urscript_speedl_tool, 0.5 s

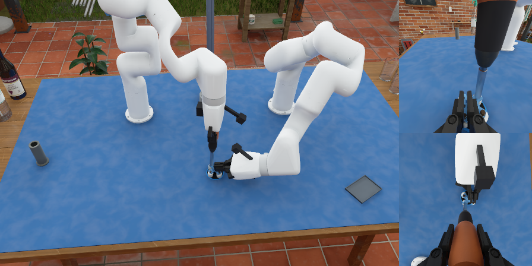R 49 840 836, 2 100 -1, -22 -1 -98, 38. L 81 986 802, -93 31 21, 22 0 98, 5. Camera 1045, 0 71 70, 100 0 0

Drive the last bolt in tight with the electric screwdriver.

speedl(in_tool([0.001, 0.002, -0.019, 0.00, 0.00, 0.00]), a=5) # right
rq_move(175) # right
speedl(in_tool([-0.005, 0.000, 0.001, 0.00, 0.00, 0.00]), a=5) # left
rq_move(233) # left
